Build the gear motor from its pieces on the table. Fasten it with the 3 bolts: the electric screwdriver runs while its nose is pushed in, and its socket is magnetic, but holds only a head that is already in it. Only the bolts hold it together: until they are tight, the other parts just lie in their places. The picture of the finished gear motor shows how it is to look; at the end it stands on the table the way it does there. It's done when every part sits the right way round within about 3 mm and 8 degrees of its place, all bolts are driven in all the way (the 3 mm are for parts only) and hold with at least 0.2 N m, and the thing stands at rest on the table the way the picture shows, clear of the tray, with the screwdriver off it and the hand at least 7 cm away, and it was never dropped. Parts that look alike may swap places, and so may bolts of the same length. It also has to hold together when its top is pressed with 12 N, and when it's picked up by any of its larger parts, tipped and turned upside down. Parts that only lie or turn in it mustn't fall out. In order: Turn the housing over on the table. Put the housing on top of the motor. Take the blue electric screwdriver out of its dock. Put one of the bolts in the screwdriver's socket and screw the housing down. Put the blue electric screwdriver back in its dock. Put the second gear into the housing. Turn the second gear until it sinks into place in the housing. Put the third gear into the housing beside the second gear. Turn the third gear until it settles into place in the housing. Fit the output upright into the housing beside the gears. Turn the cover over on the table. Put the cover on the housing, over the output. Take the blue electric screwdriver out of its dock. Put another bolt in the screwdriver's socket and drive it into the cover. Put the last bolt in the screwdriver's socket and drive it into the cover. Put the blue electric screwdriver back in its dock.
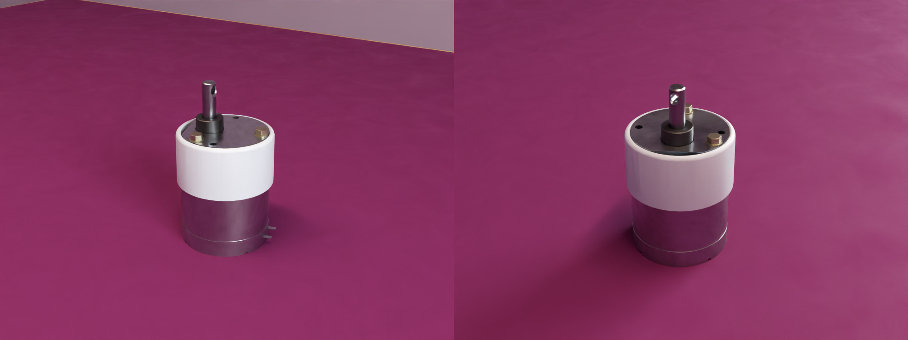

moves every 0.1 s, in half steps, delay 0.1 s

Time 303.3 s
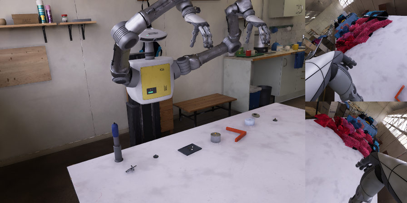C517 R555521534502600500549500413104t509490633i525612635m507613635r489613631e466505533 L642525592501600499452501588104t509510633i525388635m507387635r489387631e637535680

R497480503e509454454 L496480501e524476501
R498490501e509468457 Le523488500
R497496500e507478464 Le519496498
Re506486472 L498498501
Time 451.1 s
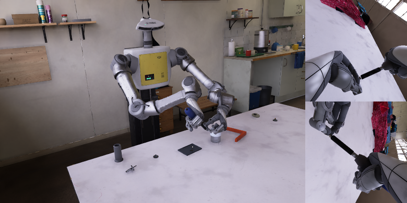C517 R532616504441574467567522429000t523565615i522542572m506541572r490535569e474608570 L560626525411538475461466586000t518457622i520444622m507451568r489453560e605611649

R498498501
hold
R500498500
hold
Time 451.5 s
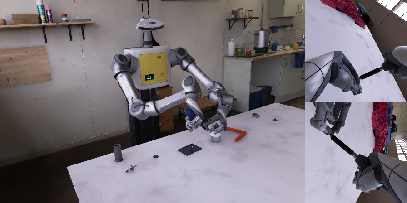C517 R532616504441574467567522429000t523565615i522542572m506541572r490535569e474608570 L560626525411538475461466586000t518457622i520444622m507451568r489453560e605611649

R501496502
R500494503
hold
R498494504
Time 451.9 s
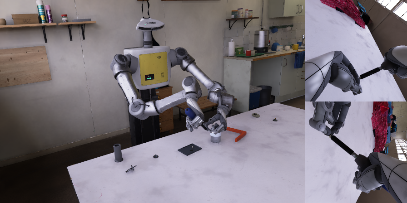C517 R533616503441574467567522429000t523565615i522542572m506541572r490535569e474608570 L560626525411538475461466586000t518457622i520444622m507451568r489453560e605611649

R498494507
R497496505
hold
R497500503
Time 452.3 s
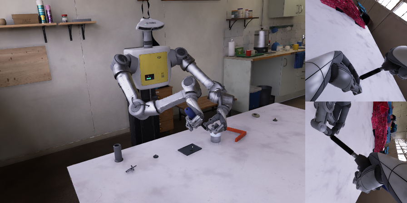C517 R532616504441574467567522429000t523565615i522542572m506541572r490535569e474608571 L560626525411538475461466586000t518457622i520444622m507451568r489453560e605611649

hold
R498498501
R500498500
R502496499
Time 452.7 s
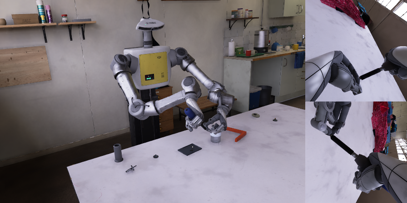C517 R532616504441574467567522429000t523565615i522542572m506541572r490535569e473609571 L560626525411538475461466586000t518457622i520444622m507451568r489453560e605611649

hold
hold
R500496503
R501494504
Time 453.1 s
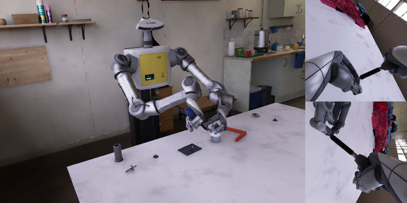C517 R533616504441574467567522429000t523565615i522542572m506541572r490535569e474608570 L560626525411538475461466586000t518457622i520444622m507451568r489453560e605611649

R499494506
Rr498512491
R497496505
R497498505i501506487
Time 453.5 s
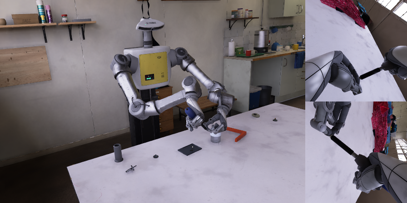C517 R533616504441574467567522429000t523565615i522542572m506541572r490535569e474608571 L560626525411538475461466586000t518457622i520444622m507451568r489453560e605611649

R497500503
hold
R499498498
R503498497495492494500r499512490
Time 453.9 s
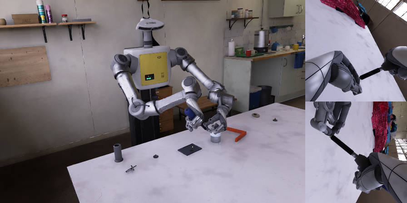C517 R532617504441574467567522429000t523564615i522542572m506541572r490535569e474609571 L560626525411538475461466586000t518457622i520444622m507451568r489453560e605611649

R507500497488484489500
R507500497485480484500
R506500495485480484500 Li501507497
R506498495485480484500
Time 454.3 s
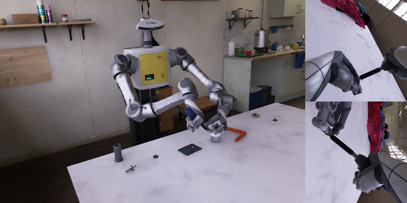C517 R534617502451575456576511435000t523564615i522542572m506541572r490535569e469611571 L560626525411538475461466586000t518457622i520444622m507451568r489453560e605611649

R508498494485480484500
R508500494485480484500
R509498495485480484500
R509498495485480484500i500507488
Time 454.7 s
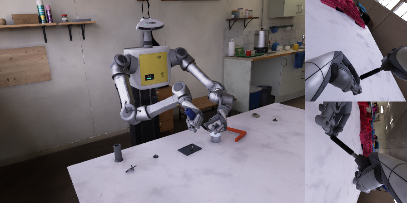C517 R537617500467574442584496446000t523564615i522542571m506541572r490535569e461616572 L560626525411538475461466586000t518457622i520444622m507451567r489453560e605611649

R509496495485480484500
R509496495485478484500
R506496495485480484500e460508501
R507496497485480484500
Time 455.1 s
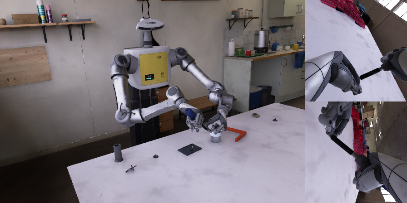C517 R540617498484570431590481461000t523565615i522542572m506541572r490535568e453619574 L560626525411538475461466586000t518457622i520444623m507451567r489453560e605611649

R509494495485480484500
R509496495485480484500 Lt501492497
R507496497486480486500 Lt501492497
R503498500491488489500 Lt501492497
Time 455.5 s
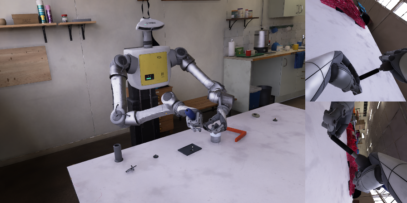C517 R543616496502563422592469477000t523565615i522542571m506541572r490535568e445621575 L560626525411538475461466586000t518457622i520444623m507451567r489453560e605611649

R501498502 Lt501493497
R501498504499498498500 Lt501493497
R501498504 Lt501493497
hold
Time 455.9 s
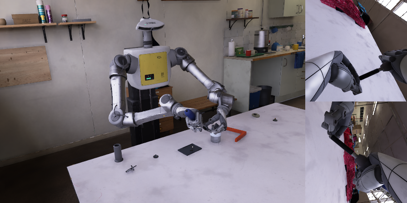C517 R543616496507561421592465482000t523565615i522542571m506541572r490535568e443622576 L560626525411538475461466586000t518457622i520444623m507451567r489453560e605611649

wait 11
Rm499509490
hold
hold
Lt501493497
hold
Rr498512491
Lt501493497
Lt501493497
Lt501493497
Rm500509491 Lt501493497
Lt501493497
Lt501493497
Lt501493497
hold
Lt501497499i501503498
Rr499512491 Lt500501500i500499500
hold
hold
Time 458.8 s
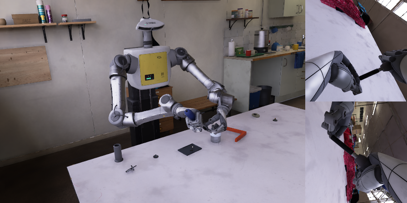C517 R543616496508561421592464481000t523565615i522542572m506541572r490535568e443622576 L560626525411538475461466586000t518457622i520444623m507451567r489453560e605611649

Lt500502500i500498500
Lt500502500i500497500
Lt499506500i499493500m500500501r500501501
Lt499508500i498489501m500501505r500502505
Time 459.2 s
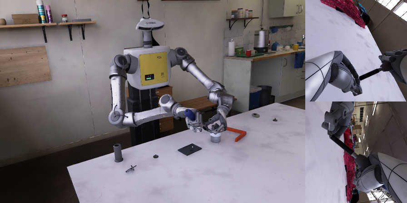C517 R543616496508561421592464482000t523565615i522542572m506541572r490535568e443622576 L560626525411538475461466586000t518459622i520442622m507451567r489453560e605611649

Li499492501m500501506r500501506
Lt499503500i499496501m500500506r500501506
L501502504m500500507r500501506
L503508507m500500506
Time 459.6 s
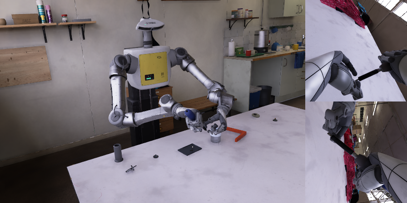C517 R544616496507560421592465482000t523565615i522542572m506541572r490535569e443623576 L560626525411538475461466586007t517466622i518433623m507452573r489455566e605611649

Rm500509490 L507514512i500501500m500501504r500501503
L513518516m500500502
L513516516
L510514515m500500501r500500501
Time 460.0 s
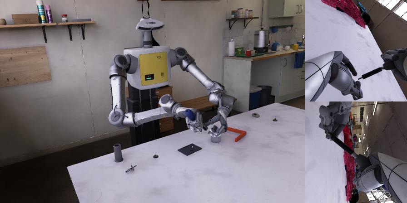C517 R543616496507560421592465482000t523565615i522542571m506541572r490535569e443623576 L561629527411538475461466586007t517466622i518433624m507453579r489456571e605612651

hold
L502502506
Ri501506488 L500498503
hold
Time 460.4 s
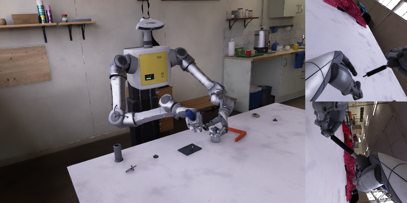C517 R543616496507560420592465482000t523565615i522542571m506541572r490535569e443623576 L563631529411538475461466586007t517466622i518433624m507453580r489456572e606613653

hold
hold
hold
Rr498512490
hold
hold
Rm500509491
hold
hold
hold
Ri500507488
hold
hold
hold
hold
Rr499512491
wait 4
Rr498512491
Rm499509491
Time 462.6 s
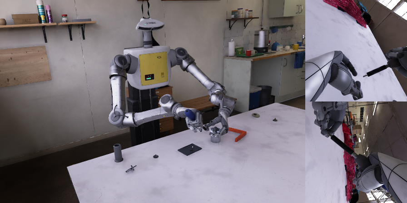C517 R543616496507560420592465482000t523565615i522542571m506541572r490535568e443623576 L563631529411538475461466586007t517466622i518433624m507453580r489456572e606613653

hold
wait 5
R502496506501500502500 L501498504
R508494514498498504500 L507500512499500498500
R518492526495496507500 L516502523497502497500
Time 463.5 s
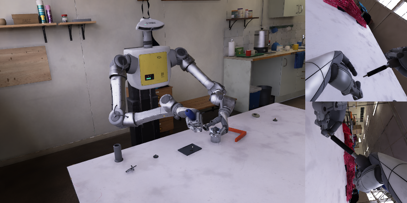C517 R544616496507560420592465482000t523565615i522542571m506541572r490535569e443623576 L563631529411538475461466586007t517466622i518433624m507453580r489456572e606613653

R531488545492492512500 L529502539495502494500
R544486562488488517500 L540500553494502489500
R555484574482486519500m500509490 L551502567493504488500
R560482580479484522500 L556506576491506489500
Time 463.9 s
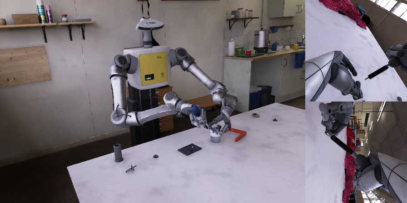C517 R551614506507554416596473490000t523565615i522542571m506541572r490535569e446622576 L570632537413543474460472587007t517466622i518433624m507453580r489456572e610614660

R560480585478482520500 L560508580490506488500
R560480585478482520500 L557506580490506488500
R562480584477484519500r499512490 L554504580490506488500
R562482581477484516500 L551506580491506489500
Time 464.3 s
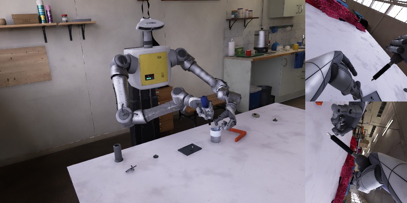C517 R564610523510540409599488506000t523565615i522542571m506541572r490535569e452621576 L582634553417549474461482590007t517466622i518433624m507453580r489456572e618613677

R560484578476482514500 L553508578491506489500
R556486576474482513500e537488498 L550516572490506488500
R552486571476484512500 L544528565488506489500
R546486563479486509500 L535538554490506490500
